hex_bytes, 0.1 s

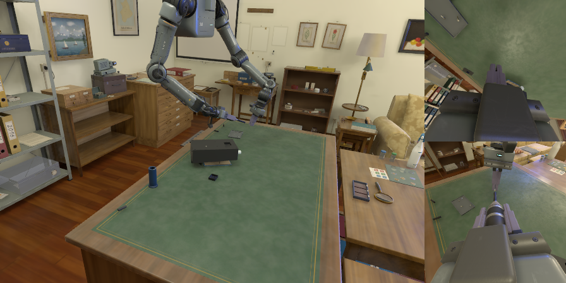R 146 514 1592, 78 38 50, 59 -16 -79, 37. L 299 582 1689, -31 95 -3, 49 13 -86, 2. Base. Camera 750, 2 40 92, 100 -5 0

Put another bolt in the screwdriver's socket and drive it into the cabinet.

800800800800800800B5A7E68007FD800800800FFF800800800
